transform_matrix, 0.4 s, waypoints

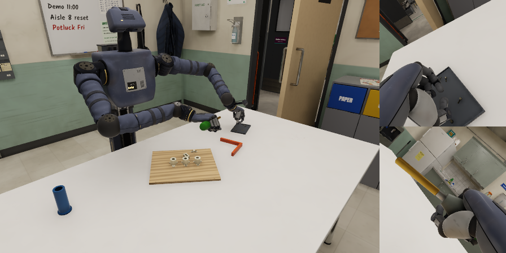R 584 129 163, 58 17 -80, 66 49 58, 0, tips 36 62 103, 20 35 72, 6 33 72, -8 28 69, -21 28 68. L 434 539 47, 16 10 -98, 18 -98 -7, 3, tips 18 -34 107, 18 -60 108, 6 -43 74, -10 -41 66, -21 -39 60. Camera 1186 -616 624, -66 63 -41, 69 73 0
right matrix: -0.484 0.657 0.578 0.584 0.858 0.485 0.167 0.129 -0.171 0.577 -0.799 0.163; gripper: 0.000; thumb: 0.036 0.062 0.103; index: 0.020 0.035 0.072; middle: 0.006 0.033 0.072; ring: -0.008 0.028 0.069; little: -0.021 0.028 0.068
left matrix: 0.972 0.175 0.157 0.434 0.162 -0.982 0.095 0.539 0.171 -0.067 -0.983 0.047; gripper: 0.003; thumb: 0.018 -0.034 0.107; index: 0.018 -0.060 0.108; middle: 0.006 -0.043 0.074; ring: -0.010 -0.041 0.066; little: -0.021 -0.039 0.060

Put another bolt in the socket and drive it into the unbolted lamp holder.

right matrix: -0.485 0.659 0.575 0.583 0.858 0.487 0.165 0.129 -0.172 0.573 -0.801 0.164; thumb: 0.034 0.066 0.102; index: 0.021 0.046 0.055; middle: 0.005 0.043 0.057; ring: -0.010 0.042 0.050; little: -0.022 0.041 0.046
left matrix: 0.973 0.167 0.158 0.443 0.154 -0.984 0.093 0.539 0.171 -0.067 -0.983 0.027; index: 0.018 -0.059 0.108; little: -0.021 -0.039 0.059
